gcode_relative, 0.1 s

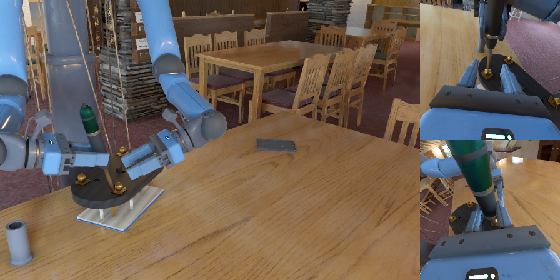R 529 -140 210, 9 97 -24, 99 -12 -12, 30. L 532 -72 164, -21 -91 -37, -98 20 6, 50. Base. Camera 1291 -403 573, -74 55 -38, 58 81 3

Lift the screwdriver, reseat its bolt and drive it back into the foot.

T1 G91 G1 X0.0 Y-0.2 Z1.0 A0.0 B0.0 C0.0 S0.0
